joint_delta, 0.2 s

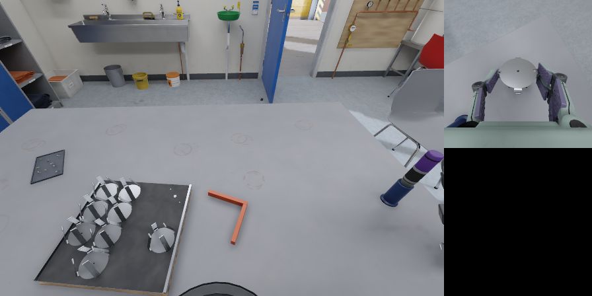R joints 111 105 -98 94 -106 87 103, 396 -600 66, -25 -46 -85, -88 48 0, 74. Torso joints 574. Base. Camera 239 -4 551, 74 -3 -67, -4 -100 0

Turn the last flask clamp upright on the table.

R509478534439576499424492 B500500500
